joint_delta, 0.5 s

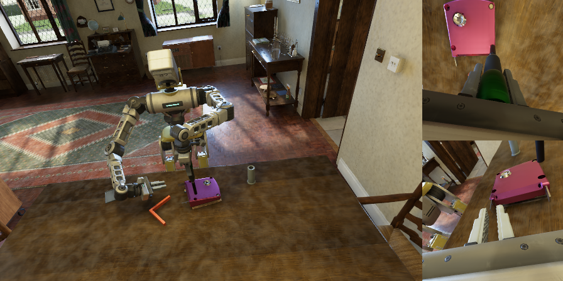R joints 54 28 -59 54 -53 93 -87, 462 -95 127, -41 84 -35, 91 35 -23, 15. L joints 96 14 -87 67 -87 97 -42, 531 65 261, 0 3 -100, 100 -9 -1, 34. Torso joints 415. Base. Camera 1372 162 987, -82 2 -57, 10 99 -11

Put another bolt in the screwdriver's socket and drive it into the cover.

R522612432629468452693500 L492501496503494491501466 B500500500
